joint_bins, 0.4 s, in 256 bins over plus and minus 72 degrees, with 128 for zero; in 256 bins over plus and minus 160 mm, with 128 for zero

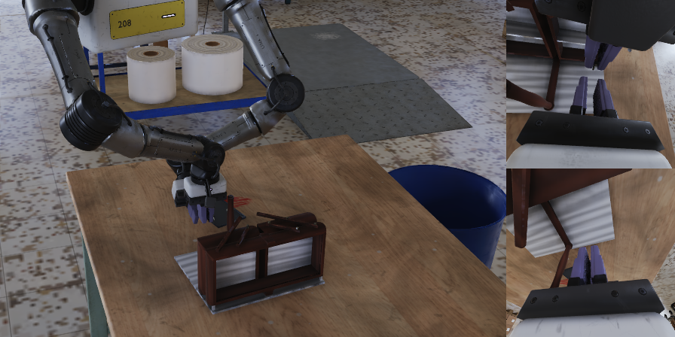R joints 61 13 -116 95 56 -64 -68, 352 -3 159, 0 1 -100, -26 -96 -1, 6. L joints 38 16 -123 96 -34 -84 -64, 305 10 129, 85 -22 -48, -25 -97 0, 14. Torso joints 583. Base. Camera 1778 -906 1174, -71 52 -46, 58 81 2

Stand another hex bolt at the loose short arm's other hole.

130 129 129 129 130 127 127 0 124 136 124 140 135 126 108 27 129 128 128 128
